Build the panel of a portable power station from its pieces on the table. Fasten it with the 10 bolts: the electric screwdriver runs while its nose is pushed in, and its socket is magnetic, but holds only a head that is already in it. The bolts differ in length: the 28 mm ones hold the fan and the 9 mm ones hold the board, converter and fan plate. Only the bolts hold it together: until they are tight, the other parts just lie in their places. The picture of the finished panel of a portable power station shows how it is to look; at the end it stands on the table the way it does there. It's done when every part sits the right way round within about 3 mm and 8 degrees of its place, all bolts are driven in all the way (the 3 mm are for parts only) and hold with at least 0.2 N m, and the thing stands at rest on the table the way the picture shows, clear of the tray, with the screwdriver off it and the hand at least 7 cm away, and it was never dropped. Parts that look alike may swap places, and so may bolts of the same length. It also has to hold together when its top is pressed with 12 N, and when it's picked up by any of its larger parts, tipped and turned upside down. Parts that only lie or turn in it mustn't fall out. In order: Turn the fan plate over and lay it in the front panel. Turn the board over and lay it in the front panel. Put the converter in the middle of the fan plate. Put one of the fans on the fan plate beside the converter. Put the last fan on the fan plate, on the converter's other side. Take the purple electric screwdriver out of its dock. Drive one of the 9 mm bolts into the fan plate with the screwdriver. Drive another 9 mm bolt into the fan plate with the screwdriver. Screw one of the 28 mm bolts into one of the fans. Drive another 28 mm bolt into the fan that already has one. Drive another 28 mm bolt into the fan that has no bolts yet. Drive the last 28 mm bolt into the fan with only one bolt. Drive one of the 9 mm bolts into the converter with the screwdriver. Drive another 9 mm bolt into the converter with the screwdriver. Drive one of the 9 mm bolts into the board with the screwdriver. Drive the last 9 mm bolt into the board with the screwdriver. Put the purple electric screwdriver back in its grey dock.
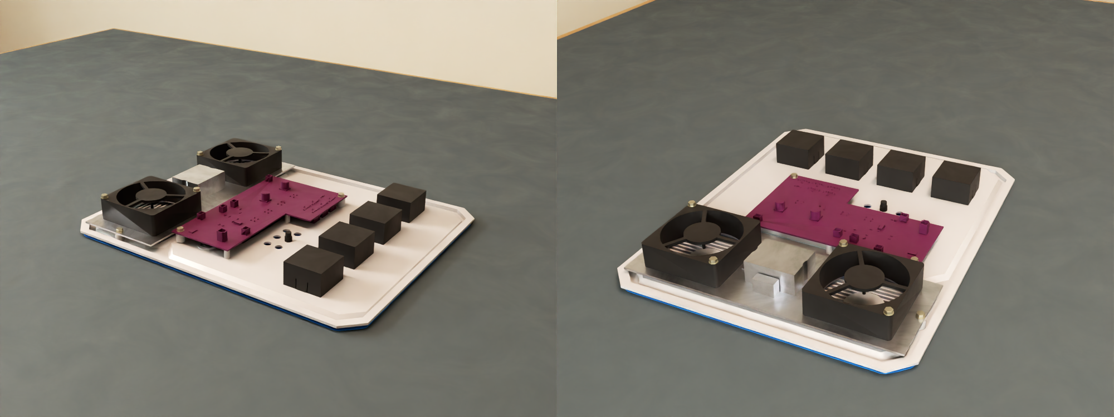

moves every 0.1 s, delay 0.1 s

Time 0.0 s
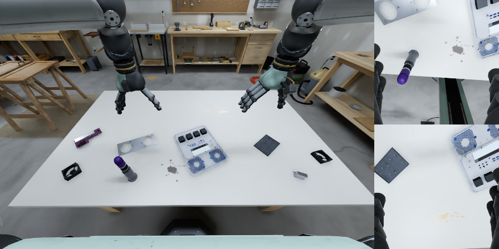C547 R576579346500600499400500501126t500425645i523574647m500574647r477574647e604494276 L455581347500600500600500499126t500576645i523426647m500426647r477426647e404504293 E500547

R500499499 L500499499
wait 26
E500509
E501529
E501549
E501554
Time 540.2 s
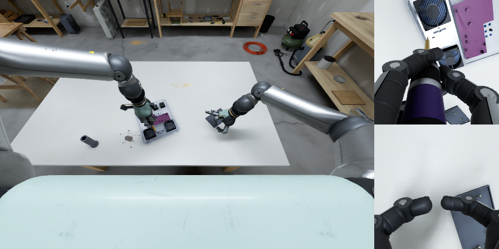C561 R546666338465594499451483586009t500486629i523602629m500512630r477603629e621582288 L452640335505600506502494600024t500509644i523498647m500467646r477510640e389534303 E500560

R505502511512465496500 L498504498
R505502512512465497500
R504502512511466497500e492492512
R503501511511465497500
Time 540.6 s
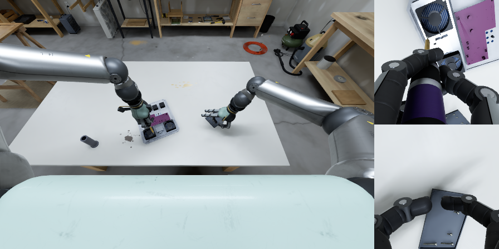C561 R549667343471596499414475545009t500486629i523602629m500512630r477603629e617579292 L451642335505600505502494600024t500509644i523499647m500467646r477510640e388535303 E500560

R504501511511465497500 L500498499
R505502510510466497500
R504501511510465496500
R504501511510465496500
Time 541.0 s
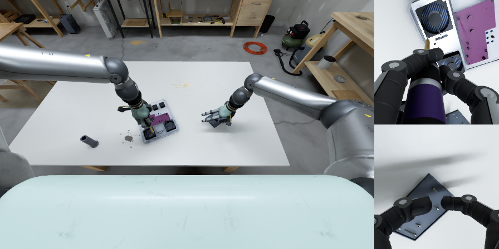C561 R551668348476597500403476491009t500486629i523602629m500512630r477603629e615576296 L451642335504600505502494600024t500509644i523499647m500467646r477510640e389535303 E500560

R504502511509466496500
R504502511509465496500e490491511
R505502511508464496500
R505502511508465496500
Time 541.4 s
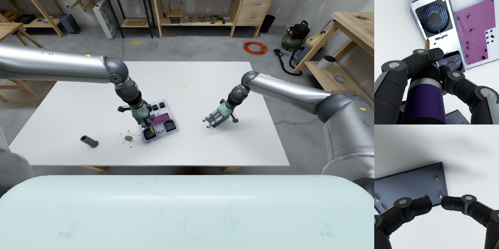C561 R553669354481598502421486440009t500486629i523602629m500512630r477603629e611573300 L451642335504600505502494600024t500509644i523499647m500467646r477510640e389535303 E500560

R504502510508465496500 Li500500501
R504502511507465495500
R503502511506464495500
R504501510506465495500 Lt500482491i500501499
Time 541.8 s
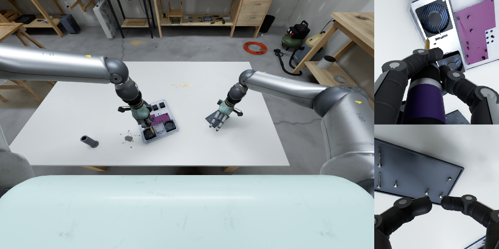C561 R555671360486599503470499405009t500486629i523602629m500512630r477603629e607570304 L451642335504600505502494600024t500509644i523498648m500467646r477510640e389535303 E500560

R505501511506465495500
R505502511505465495500
R504502511505464495500e485490511
R505501511505464495500
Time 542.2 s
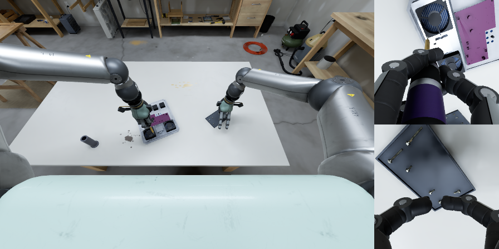C561 R557672365491599505517506402009t500486629i523602629m500512630r477603629e602566308 L451642335504600505502494600024t500509644i523499647m500467646r477510640e389535303 E500560

R505501512504464495500
R506502511503465494500
R505502511503465494500
R505502511503464494500
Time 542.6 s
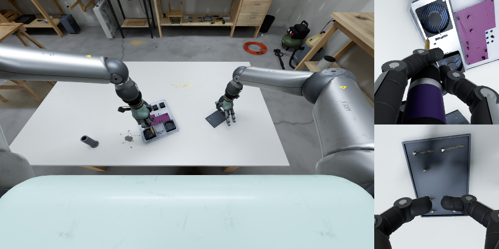C561 R559674370496600506566507425009t500486629i523602629m500512630r477603629e597563312 L451642335504600505502494600024t500509644i523499647m500467646r477510640e389535303 E500560

R504502510502464494500
R504502510502465494500
R504501511501465494500
R504502510501466494500
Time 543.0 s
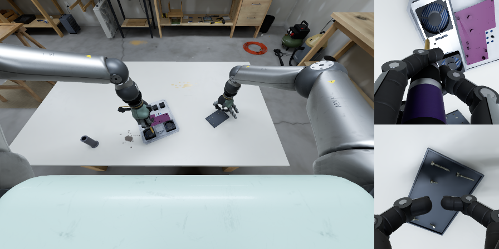C561 R562675375501600508596502471009t500486629i523602629m500512630r477603629e590560315 L451642335504600505502494600024t500509644i523499647m500467646r477510640e389535303 E500560

R503501508501472495500
R503500505500478496500
R503499504500483497500 Li500499500
R502499504500487497500
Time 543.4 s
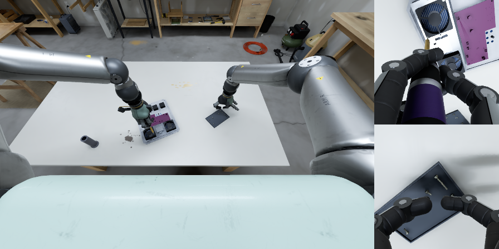C561 R563676379504600509599495510009t500486629i523602629m500512630r477603629e585559317 L451642335504600505502494600024t500509644i523499647m500467646r477510640e389535303 E500560

R501499502500492498500
hold
hold
hold
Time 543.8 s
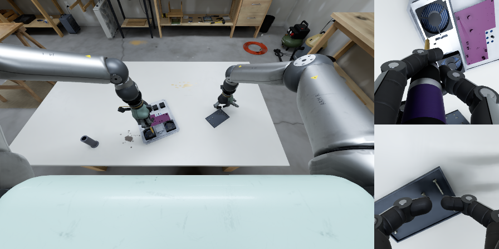C561 R563676380505599509598493520009t500486629i523602629m500512630r477603629e584559317 L451642335505600505502494600024t500509644i523498647m500467646r477510640e389535303 E500560

hold
hold
hold
hold
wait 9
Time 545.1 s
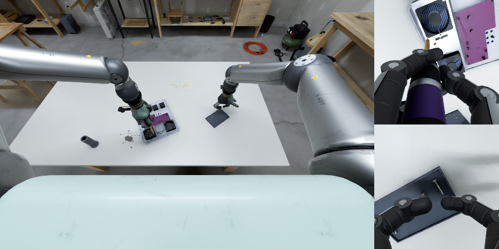C561 R563676380505599509598493520009t500486629i523602629m500512630r477603629e584559317 L451642335505600505502494600024t500509644i523498647m500467646r477510640e389535303 E500560

hold
hold
hold
hold
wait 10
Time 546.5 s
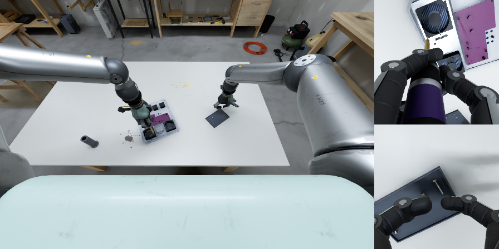C561 R563676380505599509598493520009t500486629i523602629m500512630r477603629e584559317 L451642335505600505502494600024t500509644i523498647m500467646r477510640e389535303 E500560

hold
hold
hold
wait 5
Lr500502499
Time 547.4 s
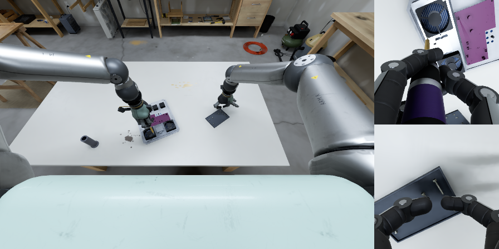C561 R563676380505599509598493520009t500486629i523602629m500512630r477603629e584559317 L451642335505600505502494600024t500509644i523498647m500467646r477510640e389535303 E500560

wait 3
R501502499 L502500499501500501500
R501506499 L505502499
R502512498 L504504498
R503518498 L502505499
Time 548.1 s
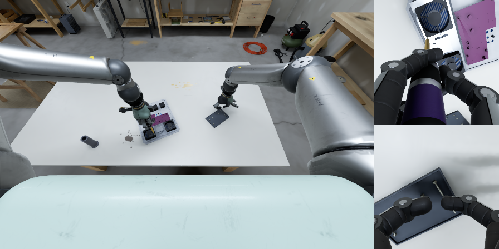C561 R564679380505599509598493520009t500486629i523602629m500512630r477603629e583561317 L452644335504600506502494600024t500509644i523498647m500467646r477510640e390536304 E500560

R502520498 L501504498
R501517499501500501500 L502501499
R501512500e495518498 L501499499
R502508500 L499498499
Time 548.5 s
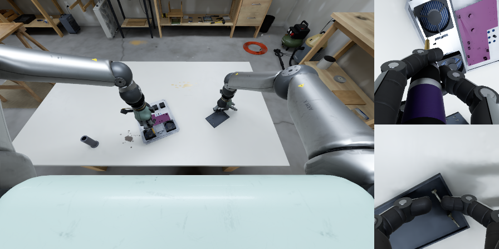C561 R564686380505599510598493520009t500486629i523602629m500512630r477603629e581568317 L452645335504600506502494600024t500509644i523498647m500467646r477510640e391537304 E500560

R501506499
R500504499 L499499498
Rt500504500m500497501 L500499497
Rt500505500 L502499498
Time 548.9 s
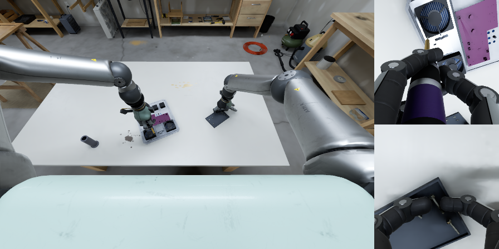C561 R565688381505599510598493520007t500486629i523602629m500511629r477603629e580570317 L452645335504600506502494600024t500509644i523498647m500467646r477510640e390537305 E500560

Rm500497502 L503499500
Rt500504500m500497502 L502499502
Rt500504500m500497502 L500499502
R499502497t500504500m500497502 L498500500
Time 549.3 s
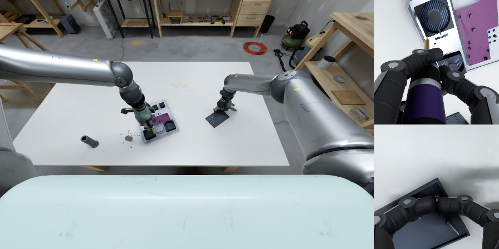C561 R565688381505599510598493520000t500491629i523602629m500507629r477603629e580570317 L452646335504600506502494600024t500509644i523498647m500467646r477510640e391537305 E500560

Rt500499500m500501501 L498499498
Rt500501499i500498502m500498499r500499501 L500498496
R500501498t500503497i500495505m500495497r500495504 L502498497
R500499498i500494505r500492506 L504499499
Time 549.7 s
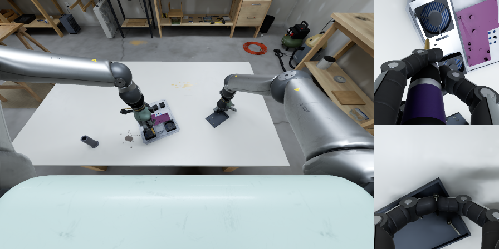C561 R565688381505599510598493520000t500492628i523601631m500507629r477601631e580570317 L452646334504600506502494600024t500509644i523498647m500467646r477510640e390537304 E500560

R499495498i500493505m500494498 L502499501
R500491498i500494505m500494497r500494505 L499498502
R500486499t500504498i500493505r500493504
R500483498i500493504m500494497r500493504 L499498498
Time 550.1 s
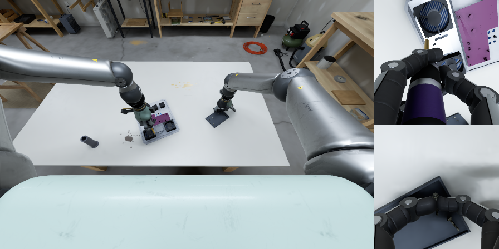C561 R564685381505599510598493520000t500492628i523593637m500506629r477592637e582567316 L452646335504600506502494600024t500509644i523498647m500467646r477510640e390537304 E500560

R500484498i500494504r500493504 L500499497
R500487499i500494504m500493497r500493504 L501500498
R501492499i500493504r500493504 L501500499
R501496499i500496502r500493504
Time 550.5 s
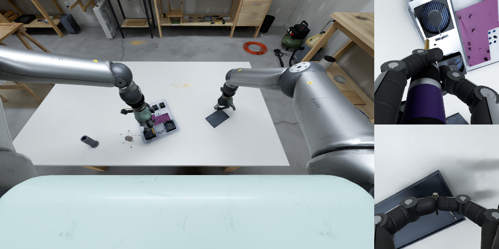C561 R564680381505599510598493520000t500492629i523585642m500506630r477583642e584563317 L452646335504600506502494600024t500509644i523498647m500467646r477510640e390538305 E500560

Rt500505497m500493496r500494503 Lr500502498
Ri500498501
hold
Ri500497501
Lr500501500
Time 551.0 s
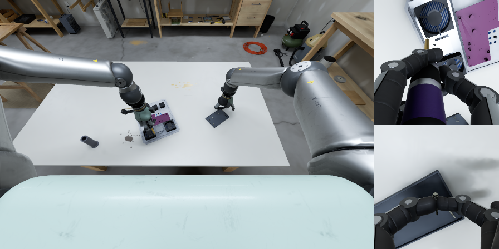C561 R564680381505599510598493520000t500492629i523579644m500506630r477578645e584563317 L452646335504600506502494600024t500509644i523498647m500467646r477510639e390538305 E500560

Ri500498500
Ri500498501
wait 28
R500496498500501500500 L500501498r500501500
R500491499 L500505498
R500486497500506501500 L501509498
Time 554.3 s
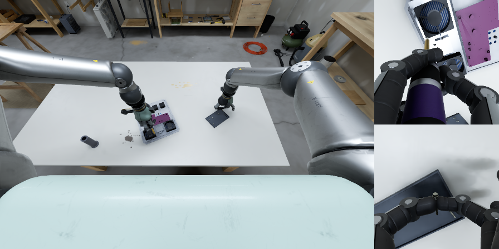C561 R564679380505599510598493519000t500492629i523578645m500506630r477578645e584562317 L452647335504600506502494600024t500509644i523498647m500467646r477510640e390539305 E500560

R499483494500515503500 L501510499r500501499
R497485491500524504500 L501509499
R496492488500530505500 L501506499e505502504
R496497486500535507500 L501505498
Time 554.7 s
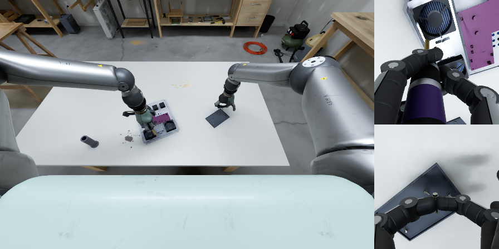C561 R563673378503600509600498493000t500492629i523578645m500506630r477578645e590560315 L452651335504600506502494600024t500509644i523498647m500467646r477510640e392540306 E500560

R496497487499536507500 L500504498
R496497487498536506500
R496497486498537506500 L500503499
R496497486498536506500
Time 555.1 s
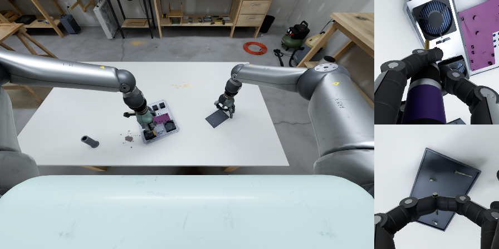C561 R561673373498600508581506441000t500492629i523578645m500506630r477578645e597564312 L452653335503600506502494600024t500509644i523498646m500467646r477510639e392541307 E500560

R495497486497536506500
R495497486497536506500 L500503498
R495497487496537506500
R496497487496536505500
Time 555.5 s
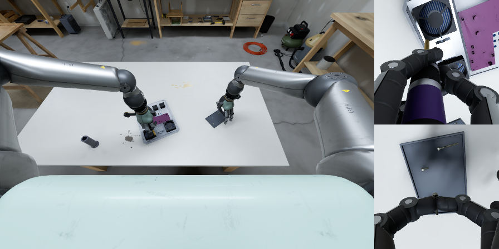C561 R559672367493600506537509408000t500492629i523578645m500506630r477578645e603568308 L452653335503600506502494600024t500509644i523498646m500467646r477510639e392541307 E500560

R495497488496536505500 L499503499
R495497487495536505500
R494497487494536506500
R494497487494536505500
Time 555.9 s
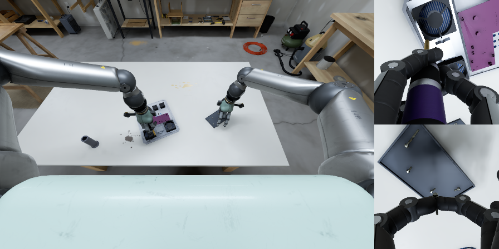C561 R556671362488599505483503402000t500492629i523578645m500506630r477578645e608572304 L452653335503600506502494600024t500509644i523498646m500467646r477510639e392541307 E500560

R495497487493536505500e506506495 L500503498
R495497488493536505500
R495497488493536504500
R495497487492536504500
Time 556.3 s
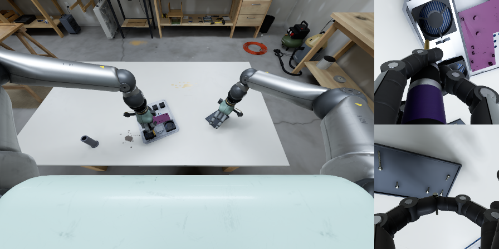C561 R554669357483598503434491425000t500492629i523578645m500506630r477578645e611574301 L452652335503600506502494600024t500509644i523498646m500467646r477510639e392541307 E500560

R496497486491536505500 L499503498
R496496487492535504500
R496497487491535504500
R495497487490536504500
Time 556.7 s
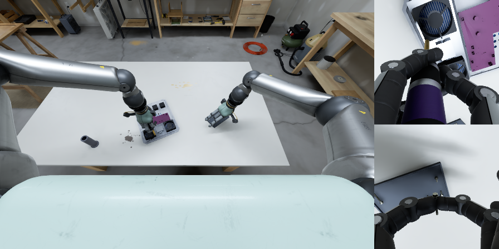C561 R552668351478598502406479472000t500492629i523578645m500506630r477578645e614578296 L452652335503600506502494600024t500509644i523498646m500467646r477510639e392541307 E500560

R495497487490535504500
R496497487490535503500e505505493
R495498486489535503500 L500503498
R494498487489535503500
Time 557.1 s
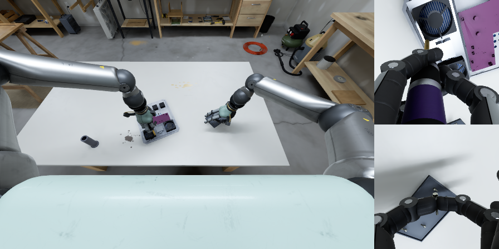C561 R550667346473596500407474527000t500492629i523578645m500506630r477578645e617581292 L452652335503600506502494600024t500509644i523498646m500467646r477510639e392541307 E500560

R495498486488535503500 L500503499
R495497487488535504500
R494497487487535504500 Li500501500
R493498487487534505500 L500503499
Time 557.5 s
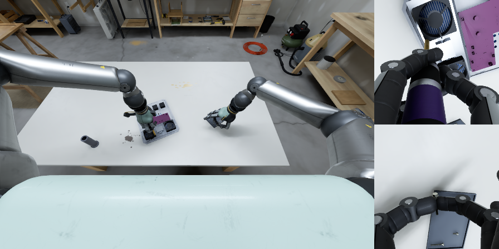C561 R547666340468595499437479575000t500492629i523578645m500506630r477578645e619584288 L452653335503600506502494600024t500509644i523498646m500467646r477510639e392541307 E500560

R493498489489533507500e510505486
R491499491491531512500 L499503498
R487501493493530517500 L500503498
R485503496495526522500
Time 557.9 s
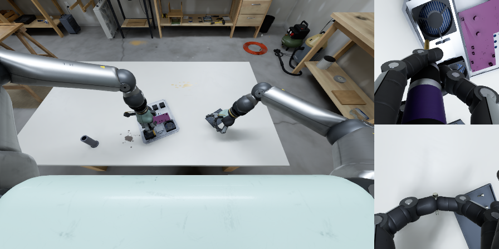C561 R543665336454589503482488598000t500492629i523578645m500506630r477578645e625587278 L452653335503600506502494600024t500509644i523498647m500467646r477510639e392541307 E500560

R483504499497522527500
R482506502500518530500 L499503499
R481507504503515532500
R480507505505513533500
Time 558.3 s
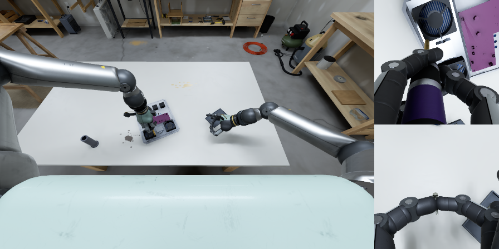C561 R534667337426565518518493598000t500492629i523578645m500506630r477578645e628595264 L452653336503600506502494600024t500509644i523498647m500467646r477510639e392541307 E500560

R480508506505511535500 Lr500500501
R480508507505508532500e474536488
R478509508505505528500
R480507507505503522500 L499504498r500501499
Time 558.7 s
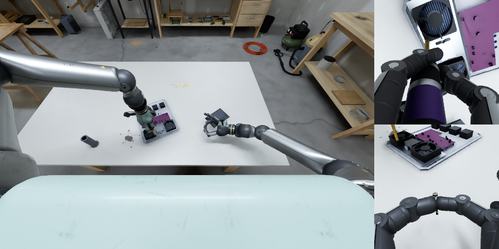C561 R526670341408522533534499594000t500492629i523578645m500506630r477578645e618610258 L452653336503600506502494600024t500509644i523498647m500467646r477510640e392541307 E500560

R485505504504501514500
R491502502503500507500
R496500501
R499500500500501500500
